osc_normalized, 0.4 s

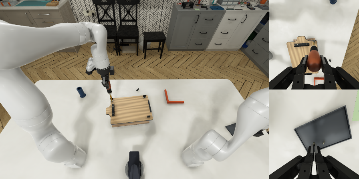R 191 -684 805, 0 0 -100, -13 -99 0, 2. L 414 159 1036, 1 0 -100, 100 5 1, 34. Camera -84 -1 1581, 63 -1 -77, -1 -100 0

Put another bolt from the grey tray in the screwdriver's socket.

[0.000, 0.000, 0.000, 0.000, 0.000, 0.000, 1.00, -0.004, 0.025, -0.019, 0.000, 0.000, 0.000, 0.99]
